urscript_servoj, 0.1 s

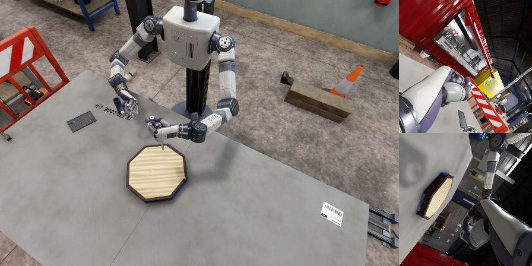R joints 28 42 -32 111 77 -30 -107, 608 -107 190, 95 26 -19, -26 97 0, 0, tips 18 39 106, 19 51 108, 7 45 63, -10 43 56, -22 41 51. L joints 53 24 -24 71 118 -52 20, 679 84 358, -22 -97 6, -97 21 -15, 0, tips 37 -65 102, 19 -35 72, 5 -33 72, -9 -28 67, -21 -28 67. Torso joints 630. Base. Camera 1071 446 1048, -51 -17 -84, -38 92 5
servoj([0.4973, 0.7310, -0.5613, 1.9452, 1.3475, -0.5253, -1.8655]) # right
rq_move(255) # right
set_thumb([0.018, 0.039, 0.106]) # right
set_index([0.019, 0.051, 0.108]) # right
set_middle([0.007, 0.045, 0.063]) # right
set_ring([-0.010, 0.043, 0.056]) # right
set_little([-0.022, 0.041, 0.051]) # right
servoj([0.9248, 0.4188, -0.4221, 1.2433, 2.0578, -0.9057, 0.3520]) # left
rq_move(255) # left
set_thumb([0.037, -0.065, 0.102]) # left
set_index([0.019, -0.035, 0.072]) # left
set_middle([0.005, -0.033, 0.072]) # left
set_ring([-0.009, -0.028, 0.067]) # left
set_little([-0.021, -0.028, 0.067]) # left
set_torso([0.630])
set_base([0.000, 0.000, 0.0000])

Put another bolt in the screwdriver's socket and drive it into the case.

servoj([0.4978, 0.7328, -0.5598, 1.9483, 1.3470, -0.5264, -1.8627]) # right
set_thumb([0.018, 0.042, 0.104]) # right
set_index([0.020, 0.047, 0.105]) # right
set_little([-0.021, 0.041, 0.051]) # right
servoj([0.9813, 0.3931, -0.4821, 1.2861, 2.0597, -0.9247, 0.4262]) # left
set_thumb([0.033, -0.073, 0.097]) # left
set_index([0.022, -0.043, 0.054]) # left
set_middle([0.005, -0.044, 0.055]) # left
set_ring([-0.010, -0.041, 0.053]) # left
set_little([-0.023, -0.041, 0.046]) # left
